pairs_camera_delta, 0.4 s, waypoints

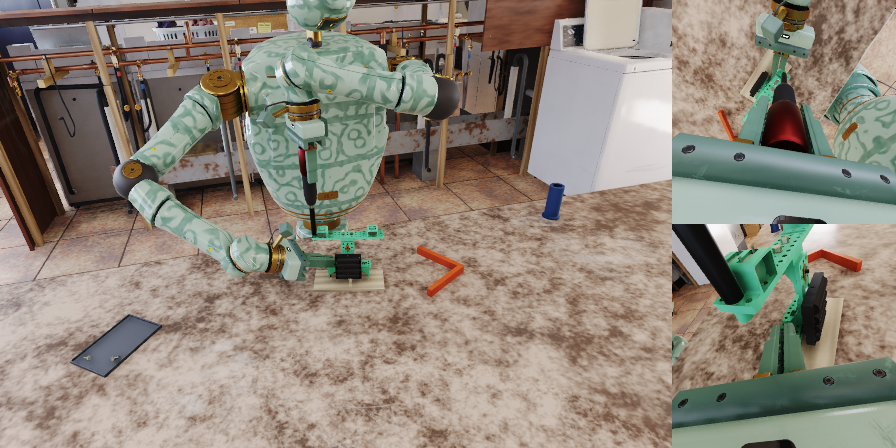R -18 87 1033, 89 8 45, 38 44 -81, 3. L -58 -107 929, 5 87 48, -38 -43 82, 36. Base. Camera 1392, -5 -87 -49

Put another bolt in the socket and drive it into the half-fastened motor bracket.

R: position x=+0 y=+3 z=+2 rotation rx=-0.1 ry=-0.2 rz=+0.4 grip=+4 | L: rotation rx=+0.6 ry=-0.2 rz=+0.1 grip=-36 | base forward=+0 left=+0 turn_left=+0.0
